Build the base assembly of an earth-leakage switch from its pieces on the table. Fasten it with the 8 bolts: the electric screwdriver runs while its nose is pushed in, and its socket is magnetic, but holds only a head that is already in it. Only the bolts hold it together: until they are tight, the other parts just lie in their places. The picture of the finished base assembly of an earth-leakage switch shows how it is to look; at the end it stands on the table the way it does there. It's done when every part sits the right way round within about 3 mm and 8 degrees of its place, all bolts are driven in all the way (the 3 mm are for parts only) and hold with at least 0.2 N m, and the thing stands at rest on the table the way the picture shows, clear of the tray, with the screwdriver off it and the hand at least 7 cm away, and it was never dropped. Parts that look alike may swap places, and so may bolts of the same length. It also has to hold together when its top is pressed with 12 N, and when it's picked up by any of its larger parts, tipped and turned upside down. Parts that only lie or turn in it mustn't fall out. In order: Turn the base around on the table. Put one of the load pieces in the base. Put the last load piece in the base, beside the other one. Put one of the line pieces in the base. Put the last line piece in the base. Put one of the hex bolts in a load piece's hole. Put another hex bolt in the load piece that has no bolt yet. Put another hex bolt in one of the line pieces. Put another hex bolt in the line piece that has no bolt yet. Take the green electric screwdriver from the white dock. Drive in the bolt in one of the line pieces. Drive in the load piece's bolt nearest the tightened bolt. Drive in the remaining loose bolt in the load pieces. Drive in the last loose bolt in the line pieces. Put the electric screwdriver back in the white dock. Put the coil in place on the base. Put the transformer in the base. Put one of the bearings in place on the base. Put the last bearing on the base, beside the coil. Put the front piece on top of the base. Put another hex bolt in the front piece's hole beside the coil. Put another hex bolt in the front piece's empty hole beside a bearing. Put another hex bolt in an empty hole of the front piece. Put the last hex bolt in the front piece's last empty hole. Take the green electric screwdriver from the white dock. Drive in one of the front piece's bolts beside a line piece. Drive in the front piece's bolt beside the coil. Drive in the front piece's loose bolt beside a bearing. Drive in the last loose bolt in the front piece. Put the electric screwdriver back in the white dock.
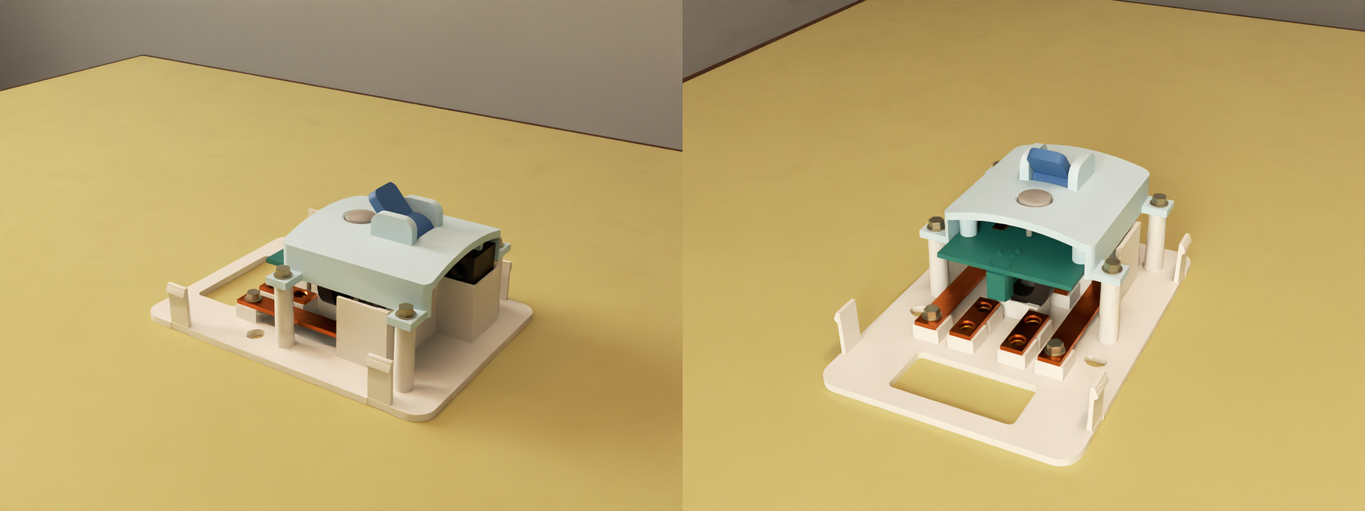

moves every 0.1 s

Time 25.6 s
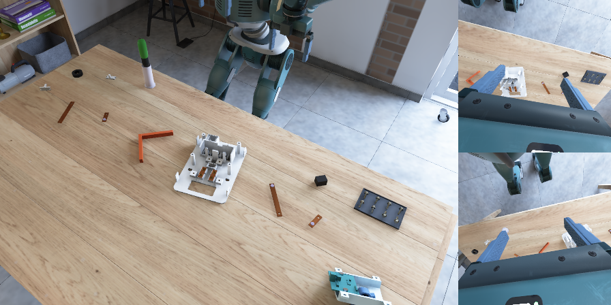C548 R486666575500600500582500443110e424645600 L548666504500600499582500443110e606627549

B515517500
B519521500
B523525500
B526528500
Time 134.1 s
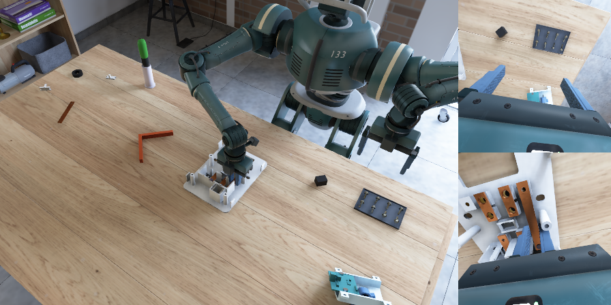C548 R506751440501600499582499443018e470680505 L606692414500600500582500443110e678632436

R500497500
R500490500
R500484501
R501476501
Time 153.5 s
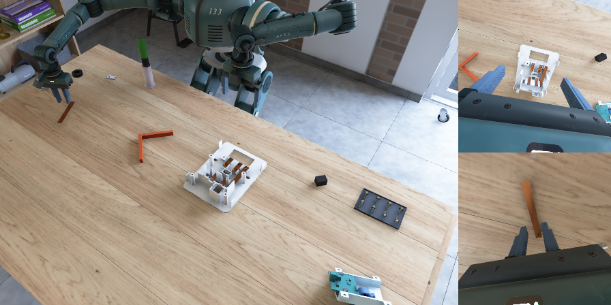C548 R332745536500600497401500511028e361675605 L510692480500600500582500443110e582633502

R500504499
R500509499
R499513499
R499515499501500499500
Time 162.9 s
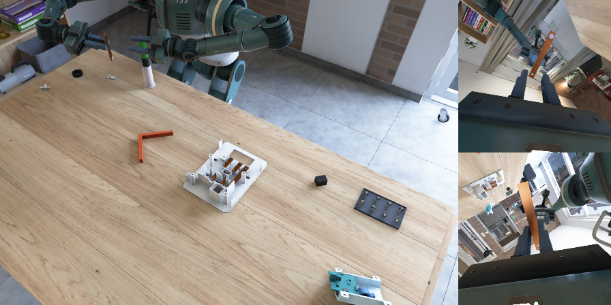C548 R396674532598514484520467592015e332672615 L415673530401499516486550414028e537647505

R528477492515502484500
R521482494511501488500
R514488495507501492500
R508493497504501495500
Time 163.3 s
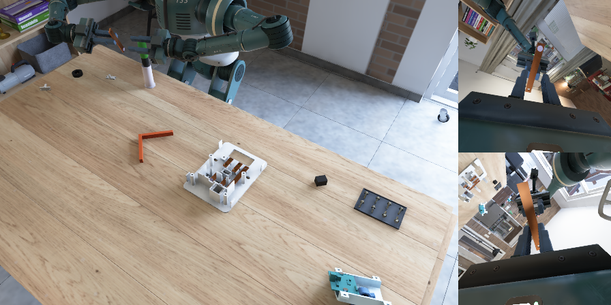C548 R404668529599501483515451586015e333673611 L415673530401499516486550414028e537647505

R503497499
hold
R500500500500500500500
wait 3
L499500500
L497500501
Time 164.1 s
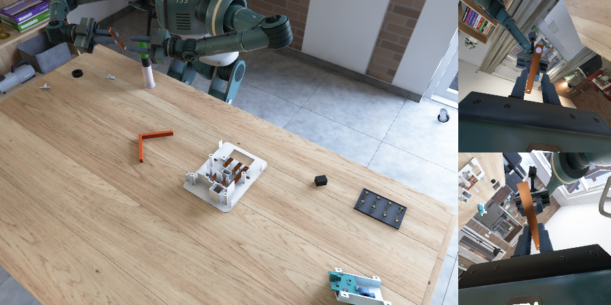C548 R405667529599500483514450585015e333673611 L414673530401499516486550414028e537647505

L494500502
L489500503
L486500503
L486500503
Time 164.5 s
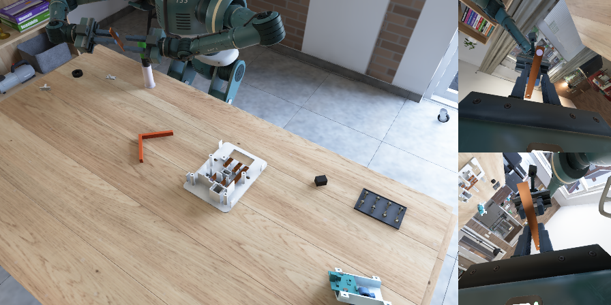C548 R405667529599500483514450585015e333673611 L410673531401499516486550414028e530643503

L488500503
L490500502
L491500502
L494500501
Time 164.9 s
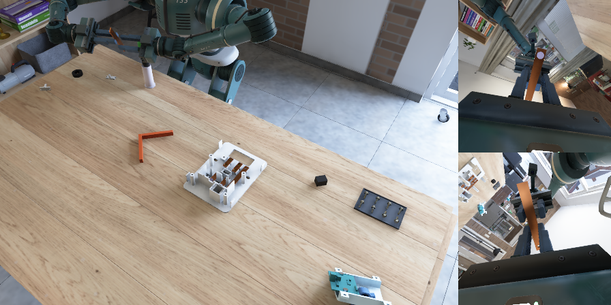C548 R405667529599500483514450585015e333673611 L405673532401499516486550414028e523640502

L496500501
hold
hold
L500500500500500499472
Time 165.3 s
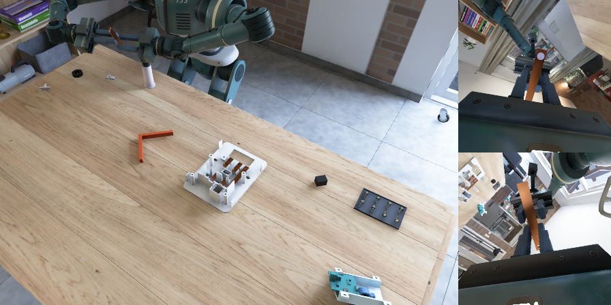C548 R405667529599500483514450585015e333673611 L405673532401499516486550414028e522639502

hold
hold
hold
hold
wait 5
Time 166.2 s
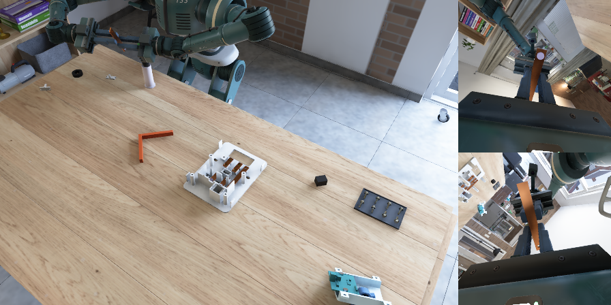C548 R405667529599500483514450585015e333673611 L405673532401500516486550414015e522639502

R500500500500500500514
R500500500500500500509
hold
hold
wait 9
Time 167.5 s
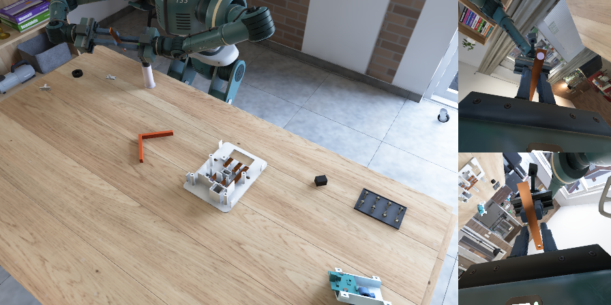C548 R405667529599500483514450585024e333673611 L405673532401500516486550414015e522639502

R498500500 L501500500
R496500500
R491500501 L502500499499500500500
R486500503 L504501498
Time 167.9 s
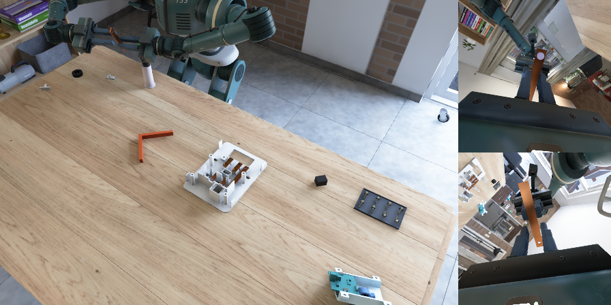C548 R402667529599500483514450585024e333673612 L405673532401500516486549414015e522639502

R481501507500500502500 L508503495496500499500
R477503511500500506500 L513507491492501498500
R476506516500500511500 L517509487487502497500
R477509519499499514500 L520513483484503496500e532517507
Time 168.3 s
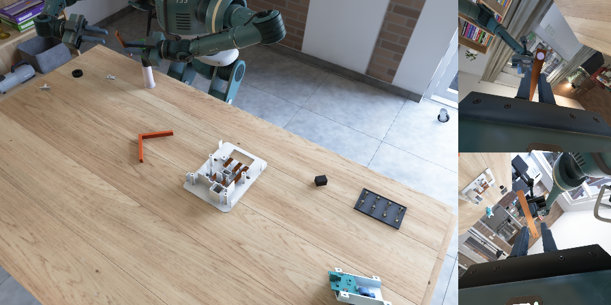C548 R392669535598510483520452585024e331670617 L411676528402506517486537408015e531642504

R480511522499499516500 L520515481482504495500e529513509
R483511522500499517500 L519516479482504495500e520498512
R485510521500499517500 L517515480482504495500
R486509521500498517500 L517514481483504495500
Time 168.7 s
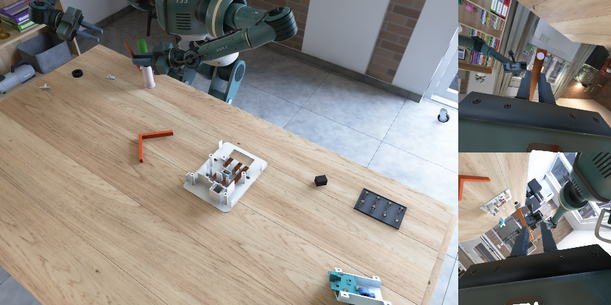C548 R385674544593533484530459586024e330665626 L419683519404518520482514403015e540642509

R483511525499498520500 L521517479480506495500
R478514530499497524500 L526521475476508494500
R475516534500496527500 L530523471473510493500
R475517535501496528500 L531524470473512493500
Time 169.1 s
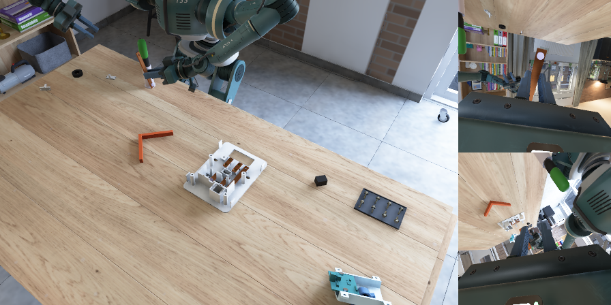C548 R376680557576564487538472588024e330660635 L431692508409534522471482406015e539631515

R474516535501496528500 L530525470473514493500
R474515536501495527500 L530525470474514493500
R473514536502495527500 L530524469475515494500
R474513535502494528500 L531524470475517494500
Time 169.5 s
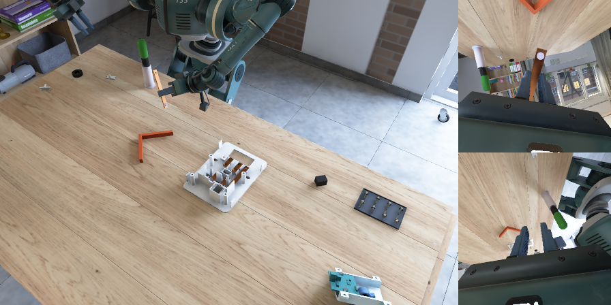C548 R365686572546589492541487590024e331658646 L444702496418551525449454427015e537627516

R474512534503494527500 L531524470476518494500
R474512534503494526500e505498521 L531524470477518494500
R477511530503495523500 L531523470478519494500
R481508525503496519500 L532523470479520494500
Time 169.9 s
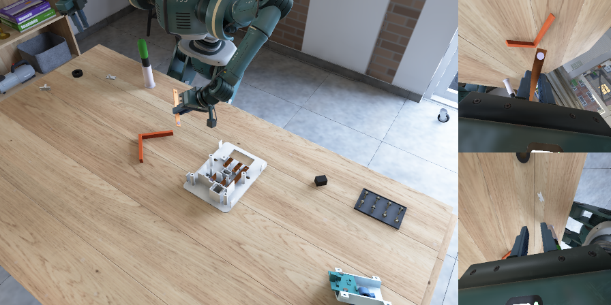C548 R354691585512599498536498593024e333658656 L457712483430567526429441462015e534628513

R486506517503497514500 L531524469480521494500
R491503510502498509500 L530524469480522494500
R496502506501499504500 L530523469481523494500e489512489
L531522469483524494500
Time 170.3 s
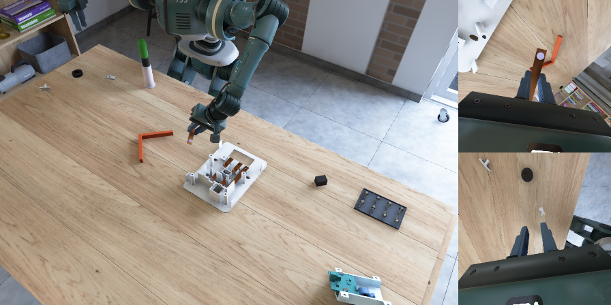C548 R351692589501600500534500594024e334659659 L471722470446580526418443505015e531633509

R500500500 L531523470485524494500
L529523470486523495500
R500500500 L526524474488521495500
L522523479490517496500
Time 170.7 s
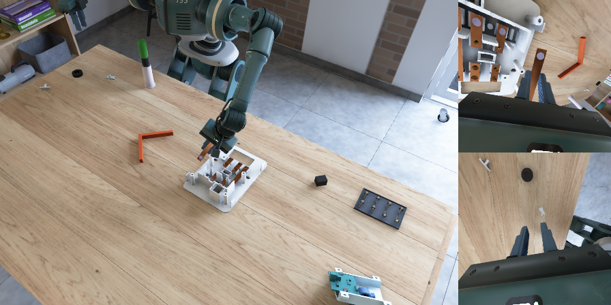C548 R351692589501600500534500594024e334659659 L483732459461588526422453541015e527641503

L515520486493512497500
L509517491495507498500
L504512495497504499500
L502508498
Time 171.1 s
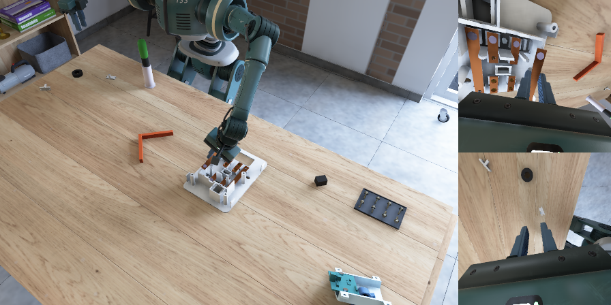C548 R351692589501600500534500594024e334659659 L486738455466591524426458552015e525646501

hold
L500501500
hold
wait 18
L500500499
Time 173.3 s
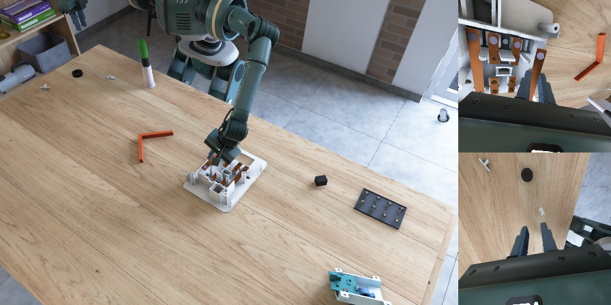C548 R351692589501600500534500594024e334659659 L487739455466591524425458552015e525646500

L499500498
L499500498
L500502499
L500504499
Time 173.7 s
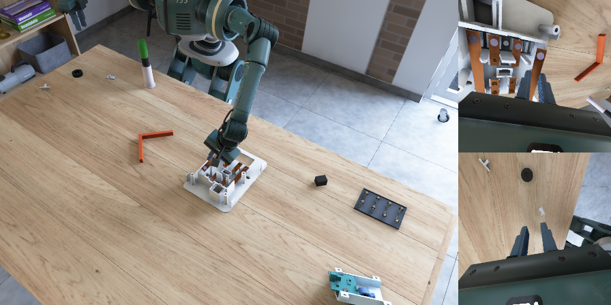C548 R351692589501600500534500594024e334659659 L486740454466591524425458552015e524647500

L500505499
L500505499
L500505500
L500506501
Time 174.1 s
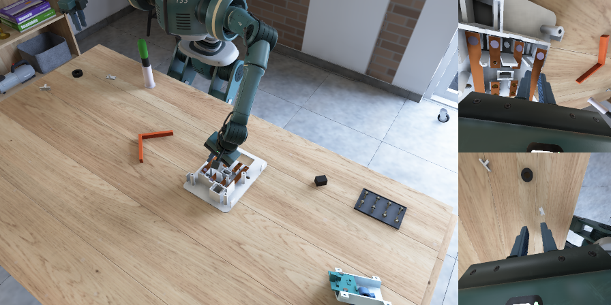C548 R351692589501600500534500594024e334659659 L486742454465591524425458552015e524648499

L500506500
L500506500499500498500
L500505500498500497500
L501505500496500494500
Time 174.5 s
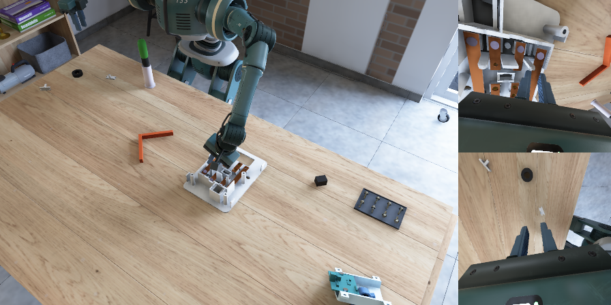C548 R351692589501600500534500594024e334659659 L486745454468592523424461552015e523649499

L501505500494500491500
L500505499492500489500
L501506500492500489500
L501505500493500490500e486489501
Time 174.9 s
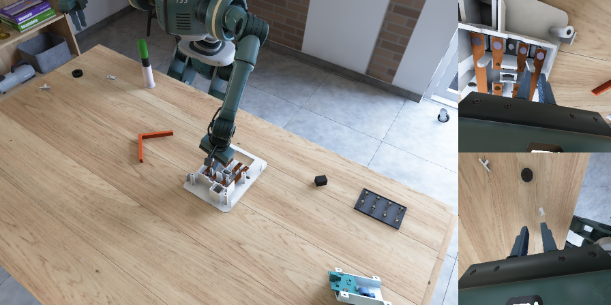C548 R351692589501600500534500594024e334659659 L486747455483598512420479556015e517643499

L501505500493500490500e488492501
L500505499493500490500e487492501
L500505500493500490500e485493500
L500505500495500492500
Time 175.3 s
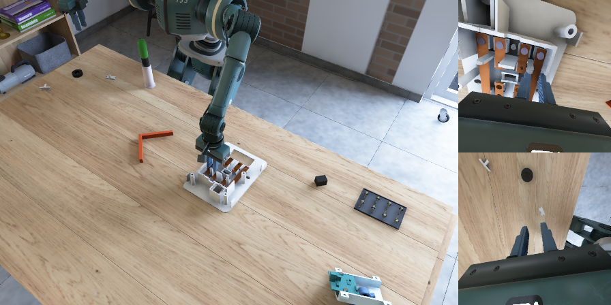C548 R351692589501600500534500594024e334659659 L486749454498600502418497557015e511640499

L500506500497500495500e494501499
L500506500
L500505501
L500504501e505505499
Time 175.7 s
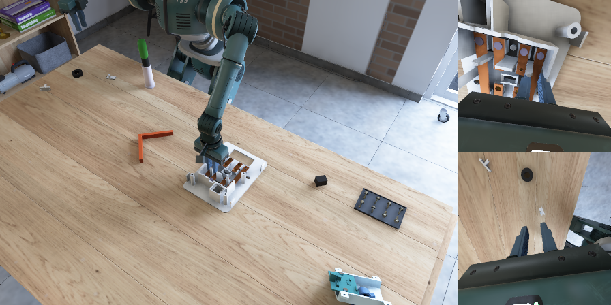C548 R351692589501600500534500594024e334659659 L486751454501600500418500557015e509641499

L500503500
L500500500e498499500
hold
hold
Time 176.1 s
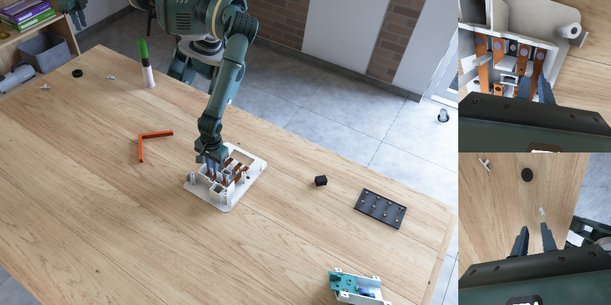C548 R351692589501600500534500594024e334659659 L486751454500600500418500557015e510641499

hold
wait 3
L500500500500500500514
L500500500500500500503
hold
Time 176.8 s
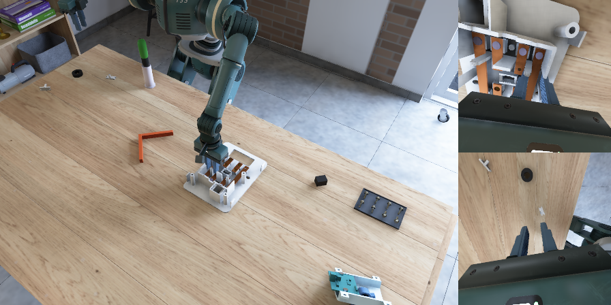C548 R351692589501600500534500594024e334659659 L486751455500600500418500557021e509641499

L501498499
L500495500e507499501
L500488501e512496503
L500482501e515493505
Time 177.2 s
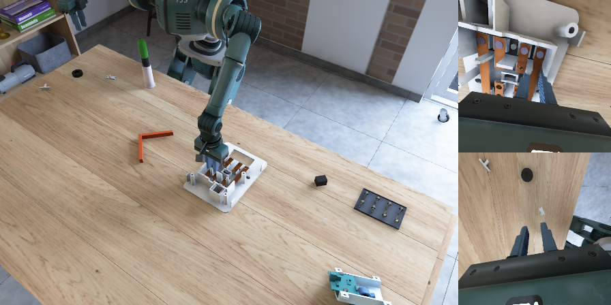C548 R351692589501600500534500594024e334659659 L486749455500600500418500557018e512640499

L499473500e519491508
L499470500e521491509
L500475500
L500483500
